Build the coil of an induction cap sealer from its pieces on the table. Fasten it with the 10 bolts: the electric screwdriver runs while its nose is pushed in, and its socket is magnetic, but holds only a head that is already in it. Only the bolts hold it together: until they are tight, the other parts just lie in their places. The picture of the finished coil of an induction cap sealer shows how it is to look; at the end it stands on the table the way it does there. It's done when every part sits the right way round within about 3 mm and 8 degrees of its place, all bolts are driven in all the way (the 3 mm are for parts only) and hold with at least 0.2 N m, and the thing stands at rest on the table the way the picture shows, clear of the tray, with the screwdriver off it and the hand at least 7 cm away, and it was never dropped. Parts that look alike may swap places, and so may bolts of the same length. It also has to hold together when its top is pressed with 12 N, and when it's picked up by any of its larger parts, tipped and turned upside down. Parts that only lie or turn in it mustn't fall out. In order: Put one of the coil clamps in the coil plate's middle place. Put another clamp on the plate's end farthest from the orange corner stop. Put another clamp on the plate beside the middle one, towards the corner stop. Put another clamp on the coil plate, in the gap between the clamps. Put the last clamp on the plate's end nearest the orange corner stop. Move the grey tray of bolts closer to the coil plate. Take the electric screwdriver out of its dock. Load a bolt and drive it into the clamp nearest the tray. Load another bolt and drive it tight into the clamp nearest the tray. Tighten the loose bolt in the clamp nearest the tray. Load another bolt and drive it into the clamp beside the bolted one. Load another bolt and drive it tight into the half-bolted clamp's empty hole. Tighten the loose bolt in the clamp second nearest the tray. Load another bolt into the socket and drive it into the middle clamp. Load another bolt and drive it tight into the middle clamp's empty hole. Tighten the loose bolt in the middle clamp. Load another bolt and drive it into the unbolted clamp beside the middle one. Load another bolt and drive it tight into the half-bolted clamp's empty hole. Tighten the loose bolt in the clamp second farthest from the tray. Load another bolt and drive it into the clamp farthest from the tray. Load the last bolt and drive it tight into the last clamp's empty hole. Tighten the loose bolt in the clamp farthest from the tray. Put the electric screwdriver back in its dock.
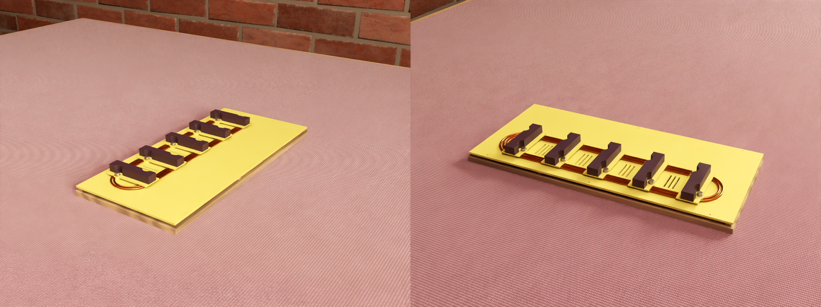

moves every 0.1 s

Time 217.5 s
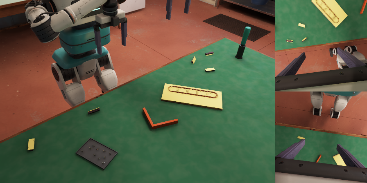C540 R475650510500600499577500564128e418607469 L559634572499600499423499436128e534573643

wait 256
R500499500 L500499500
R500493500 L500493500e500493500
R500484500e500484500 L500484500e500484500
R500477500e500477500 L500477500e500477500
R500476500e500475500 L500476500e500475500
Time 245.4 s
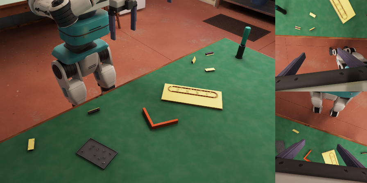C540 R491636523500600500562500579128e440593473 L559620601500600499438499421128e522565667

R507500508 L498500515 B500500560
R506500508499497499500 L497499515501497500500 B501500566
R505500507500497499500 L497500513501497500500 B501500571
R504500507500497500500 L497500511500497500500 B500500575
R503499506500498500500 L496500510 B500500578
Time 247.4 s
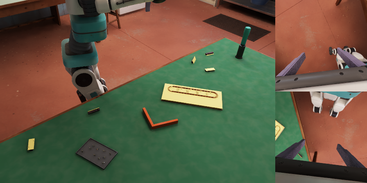C540 R513636611500600500464500593128e529593542 L481620711500600499536499407128e406565713

R503500489500504500500 L516500493500503500500 B500500517
R503500488500504500500 L517500493500504500500 B500500509
R504500488500503500500 L516500492500504500500 B505500502
R503500490500503500500 L513500493500503499500 B518500500
R503501494 L511500496500502500500 B534500500
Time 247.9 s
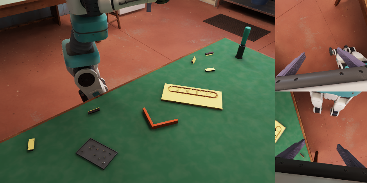C540 R516636609501600500467500594128e535593541 L487619709501600499533499406128e412560711

R503502498 L508502499 B546500500
R503501499 L505502500 B550500500
R501500499500501500500 B546500500
R499499500500501500500 B535500500
B518500500
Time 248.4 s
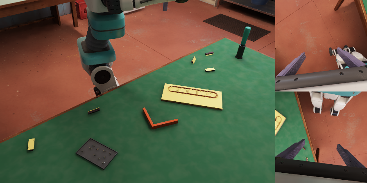C540 R540637616500600500468500595128e557593547 L513620717500600499532499405128e437559718

B504500498
R497499497 L499498498500501499500 B499500492
R500500493500502500500 L506499495500502499500 B501500483
R504501491500503500500 L514501493500503500500 B505500474
R504501489500503500500 L517501492501503500500 B507500466
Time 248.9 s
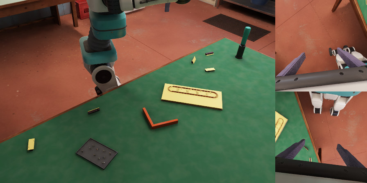C540 R543636610501600500475500597128e557593541 L522620712500600499525499403128e447558718

R502500488500503500500 L515500491501503500500 B509500459
R500499489500504500500 L513499490500504500500 B510500452
R501500489500504500500 L513500490500504500500 B511499445
R501501490500503500500 L512500491500503500500 B511499439
R500500490500503500500 L510500490500503500500 B512499434
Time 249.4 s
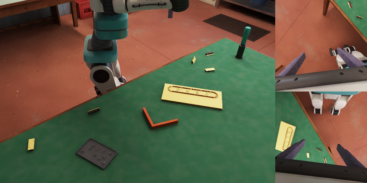C540 R549637587501600500500500600128e549594517 L555620692499600500500500400128e483555713

R498500492500502500500 L508499491500503499500 B513499429
R498500493500502501500 L507500492 B515499425
R499500494500502501500 L506500492500502500500 B515499423
R499500495500502500500 L505500493 B515499421
R498500496 L503500495499501499500 B515499419
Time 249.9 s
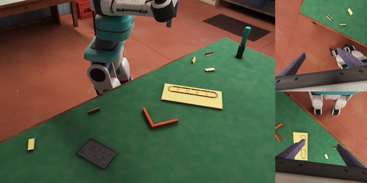C540 R550636561500600500529500596128e528595490 L586620658499600500470500405128e527554696

R498500497500501500500 L501500496499501499500 B515499418
R499500498 L500500497 B515499419
L500500499 B515499420
R500500501 L500500501 B515499422
R501500502500499500500 L499500504500499500500 B514499426
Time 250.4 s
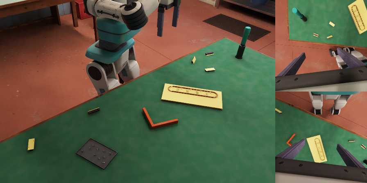C540 R541636530500600500561500579128e500595472 L609620609499600499439499421128e563554669

R503500503 L499500506 B513499430
R504499504500498500500 L499500508500498500500 B512499434
R504499504 L499499509 B512500440
R505500505499498500500 L500499511500498499500 B511500446
R507500506499497500500 L501500513500497500500 B509500453
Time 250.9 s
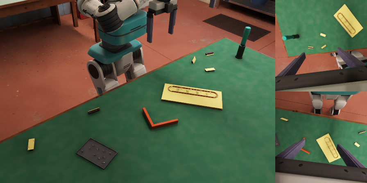C540 R532636514500600500575500566128e479594467 L614620579499600500425499434128e584554645

R507500505500497500500 L501500514500497500500 B507499460
R507500505500497500500 L501500514500497500500 B506500467
R508500506500497500500 L501500515499497500500 B505500475
R510500506500497500500 L503501517500497500500 B503500484
R511500507500496500500 L503500518500496500500 B501500493
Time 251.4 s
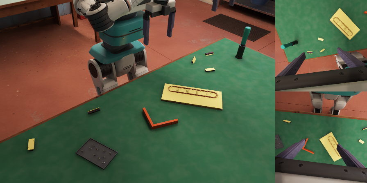C540 R529636508500600500580500560128e472594467 L616620566499600499420499440128e591557638

R510500507500496500500 L501499518500496500500 B506500498
R508499506500497500500 L501500515500497500500 B518500500
R506500502500498500500 L503501508 B528500500
R504502499 L503502501 B527500500
R501501500 L500501501 B515500500
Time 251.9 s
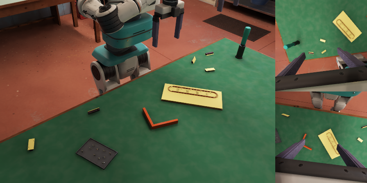C540 R539637502499600500577501564128e482594462 L623620565499600499423499436128e597560636

L498498503500499500500
hold
hold
hold
hold
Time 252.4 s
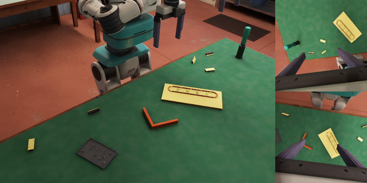C540 R540636502500600499577501564128e482594461 L623620565499600499424499435128e597560636

L499500501
R500500500
hold
hold
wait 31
L500500500500499500500
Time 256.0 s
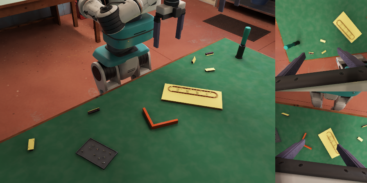C540 R540636502500600499577501564128e482594461 L623620565499600499424499435128e598560636

L501500501500498499500
L502499503500497499500
L502499504499495498500
L503498504499492497500
L504498505499491497500
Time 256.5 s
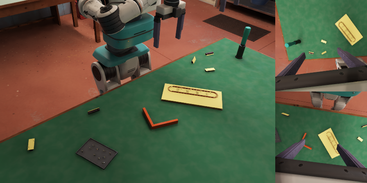C540 R540636502500600499577501564128e482594461 L624620566502600498428500431128e597560638

L504497507499489497500
L504498508499487496500
L505497509498486495500e492497509
L506497509498485495500
L506497510497483495500
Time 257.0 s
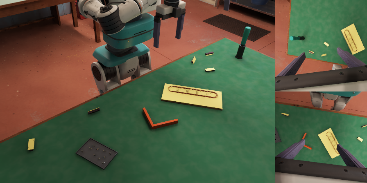C540 R539636502500600499577500564128e482594461 L627618571511599497449503414128e593559643

L506498511496481495500
L506497511495480495500
L507498510493480494500
L509502506490481494500e491508518
L511511493486489496500
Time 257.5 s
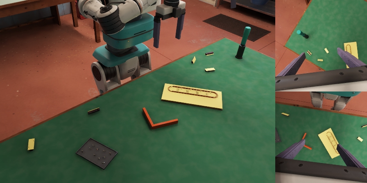C540 R539636502500600500577500564128e482594461 L631617576523597491484495401128e589562652

L512521472482504497500e507528516
L509526454480518496500e514535511
L503524444479526494500e518540507
L497518438478529492500e520543503
L490512435477529489500e519545499
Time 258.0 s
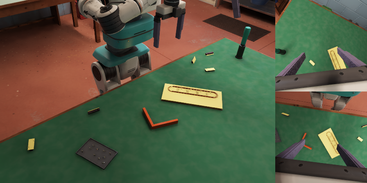C540 R540636502500600499577500564128e482593461 L634629552521584449454462420128e596582657

L484505433475528486500
L481495434473526484500
L483484439471521483500
L487474446470515482500
L491467454470509482500
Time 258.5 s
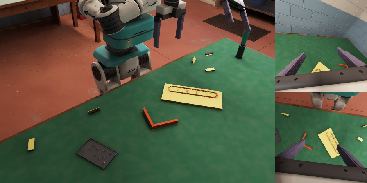C540 R540636502500600499577501564128e482594461 L626624518510542410416455470128e604606652

L494465463471506482500e506528488
L494470474473504481500e504518490
L495486486480503480500
L495510499490504480500
L500533512499504482500
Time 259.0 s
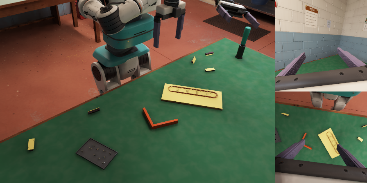C540 R540636502500600499577501564128e482594461 L622615507507501400402481493128e606615649

L501548526505505485500
L495551537507509488500
L478534536504515488500
L454501519496522486500
L437476502488527484500
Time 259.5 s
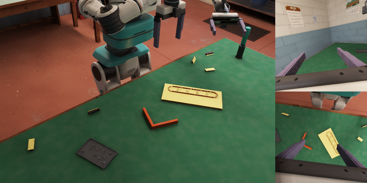C540 R540636502500600499577501564128e482594461 L612632522485505401401507515128e602601655

L431468496485529483500
L431472500486529483500e509520487
Re500499500 L432479506488529481500e510514484
L435488511490529480500
L436497517491530477500e512510479
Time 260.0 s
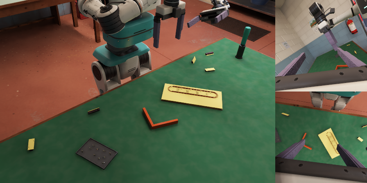C540 R539637502500600499577501564128e482594461 L576621523436497423430545556128e607610649

L446507520493528477500
L456514522495526477500e512500479
L466520522498524476500
L475525523499523474500e510493479
L485528522500520474500
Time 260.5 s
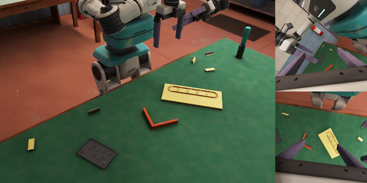C540 R540636502500600499577501564128e482593461 L553630535413529460489568572128e613610637

L496529519501518474500e508489481
L505529517502516474500
L512527514502514474500e506486482
Re500502501 L518524512503512474500
L524520510503510475500e504483485
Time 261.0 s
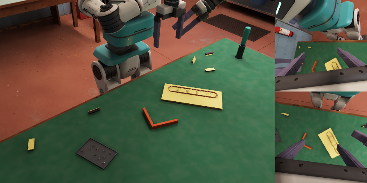C540 R540636502500600499577500564128e482593461 L557645544430570486542557570128e616605627

Re500502501 L528516508503508476500
L530512505502507476500e501479488
L530509504502505478500
L532503502502504479500e500481491
L530502502502503481500
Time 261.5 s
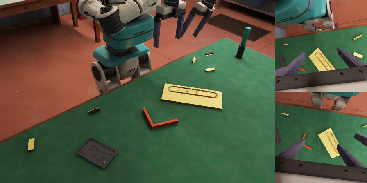C540 R540636502500600499577501564128e482594461 L573651547464593497570529566128e617595622

L528499501502502482500e499486492
L526497500501502484500
L523495499501501486500
L519495500501500489500e499489496
L516496500501500491500
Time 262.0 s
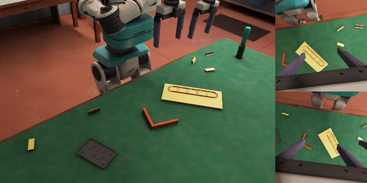C540 R540636502500600499577501564128e482594461 L587649548492600500576506565128e616589618

L513497500500500492500
L509497500500500495500
L505498500500500497500
hold
hold
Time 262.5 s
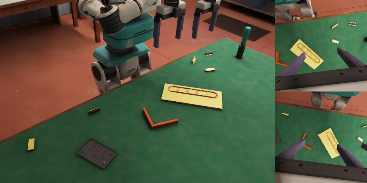C540 R539636502500600499577501564128e482594461 L591648548500600500576500565128e616588618

hold
hold
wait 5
R497502499500503500500e495495499 L497502497499500502500
R494504498500507500460e489490497 L494504492496501505460e500502503
R488509495500514500460e481486494 L488509484492500510460
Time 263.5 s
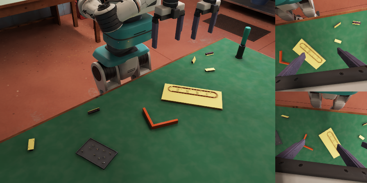C540 R538638502500600499581501558128e480592461 L589649545495600496577506564128e616588618

R482514493500521500460e474488492 L483515476488500514460
R476519491500527500500 L477520470485500519500
R473522490500532500500 L472520464481500522460
R470523489501535500469 L470520462479500524460
R468523489501535500500 L468520462479500525460
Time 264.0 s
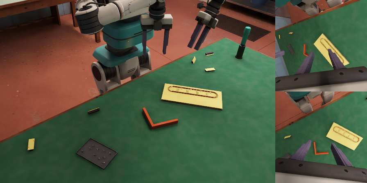C540 R524649496500600499600500504080e464592455 L575660527458584466565554554046e617599623

R469523488500535501500e464507494 L469517463481500523476
R470523488500536501500 L471513465483499520500e501524493
R469523489500536500500 L473509469485499517500
R469523491500535500500 L475505474488499513500
R470522491500535501500 L479501480492500509500
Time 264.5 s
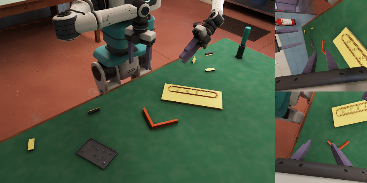C540 R507662490499600499581500441080e443597453 L560666510436556447543583536033e618612619

R471521490500536501500 L484499486495500506500
R470522489500536500500 L490498491497500503500
R469522488500535500500 L495499496498500502500
R469522487500535500500
R470522487500535500500
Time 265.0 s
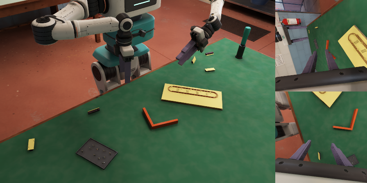C540 R491674483499600500525500403080e422604457 L557666507433550445539586532033e618616615

R470522488500536500500
R470523489500536501500
R471524489500535500500
R471523488500535500500
R470522488499535500500
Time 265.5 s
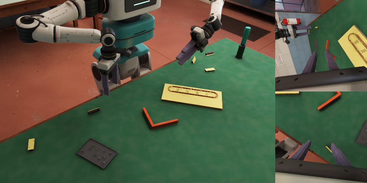C540 R474687477499600501458500409080e402608468 L557666507433550445539587532033e618616616

R471523487499535500500 L500499500
R470524488500533500500
R470524488500531501500
R472522490500525501500
R475520492500517500500
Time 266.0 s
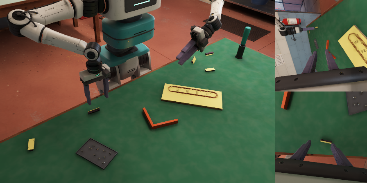C540 R459700470499600501416500445080e390606479 L557665507433550445539586532033e618616616

R480515494499510500500
R486511496499504500500
R493506497
R498503499500500500500
hold
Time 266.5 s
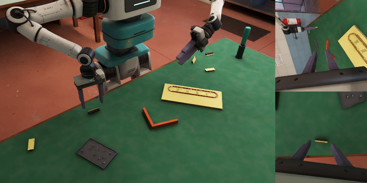C540 R453704469499600501413500451080e387605483 L557665507433550445539586532033e618616616

R500500500
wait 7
R500501500
R500504499
R501508499
R502512499
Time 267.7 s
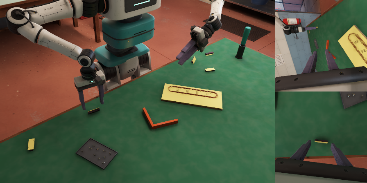C540 R454706468499600501413500451080e388605482 L557665507433550445539586532033e618616616

R501515499500499500500
R500518499
R500517499
R500513499
R500509499500500500460
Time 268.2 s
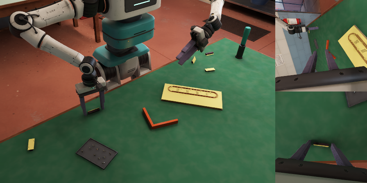C540 R454715468499600501413499450080e391608478 L557665507433550445539586532033e618616616

R500505500500500500460
R500503501500500500460
hold
hold
R500500500500500500460
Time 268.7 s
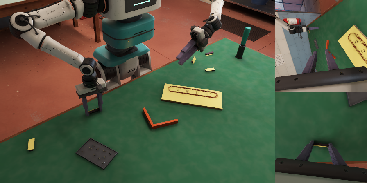C540 R454716468499600501413499450058e392608478 L557665507433550445539586532033e618616616

R500500500500500500490
R500500500500500500490
R500500500500500500490
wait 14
R500498500
R500494500
R502489500500499499500
R506484501501497498500
R513480503502494497500
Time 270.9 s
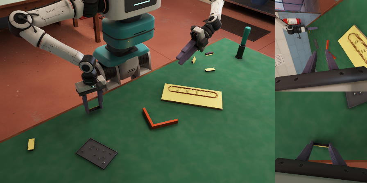C540 R455711468500600501414501448058e390607479 L557665507433550445539586532033e618616616

R523478507504489495500
R532477510505485493500
R540479512506481490500
R546482513506477487500
R549482514506476485500
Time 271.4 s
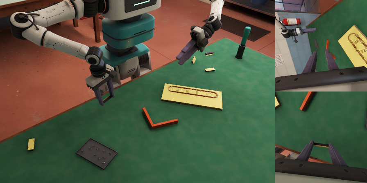C540 R473700474514598513436519425058e394608475 L557665507433550445539586532033e618616616

R549481514505477485500
R549481515503478484500e519501483
R550481515502478483500
R549481514501478482500 L500501500
R548481515501479482500
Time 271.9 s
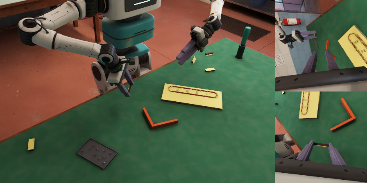C540 R498690481531591527477535409058e405610466 L557665507433550445539586532033e618616616

R549479515500480481500
R550478515499480480500e525504486
R549478514498481479500
R548479513497482479500
R547480514497483478500
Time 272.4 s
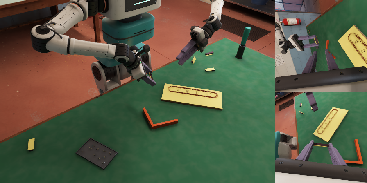C540 R527678490550575543530532410058e419613459 L557666507433550445539586532033e618616615

R545482515496484478500
R541485516495486479500
R535488516496488480500e520514496
R527493516496490483500
R521496514496493486500
